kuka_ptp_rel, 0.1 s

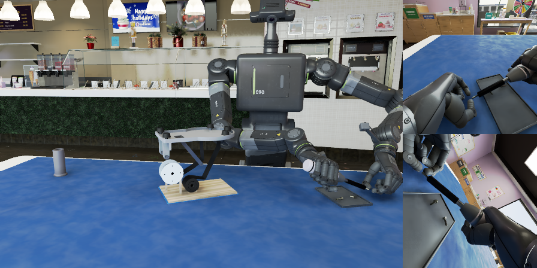R joints 45 -5 -64 72 -23 -48 36, 586 151 36, 62 -5 -78, 64 61 47, 0, tips 36 63 103, 19 35 71, 5 34 71, -9 30 66, -21 28 66. L joints 27 66 -46 106 38 -31 81, 497 298 13, 20 -53 -82, -93 -36 0, 2, tips 18 -34 107, 18 -60 108, 6 -43 74, -10 -40 66, -22 -40 59. Torso joints 254. Base. Camera 1491 -43 381, -97 -17 -20, -18 98 -1

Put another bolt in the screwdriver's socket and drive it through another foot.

L: PTP_REL {A1 3.16, A2 0.96, A3 -4.22, A4 -0.02, A5 -1.19, A6 0.99, A7 2.66}
L: GRIP(2.8)
